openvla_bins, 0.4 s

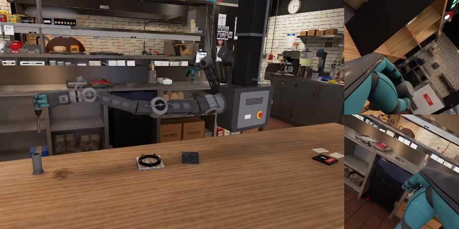R 133 -292 2042, -32 85 42, -45 -52 72, 96, tips 15 -12 123, 21 106 124, 4 106 125, -13 107 122. L -620 -84 1172, -96 -3 27, 27 -30 91, 29, tips 15 -31 123, 20 -73 126, 4 -77 125, -13 -80 122. Base. Camera 623, 3 -96 -27

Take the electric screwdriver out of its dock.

130 78 114 128 128 128 255 128 128 128 128 128 128 128 128 128 128 128 128 130 78 114 128 128 128 38 128 128 128 128 128 128 128 128 128 128 128 128 128 128 128
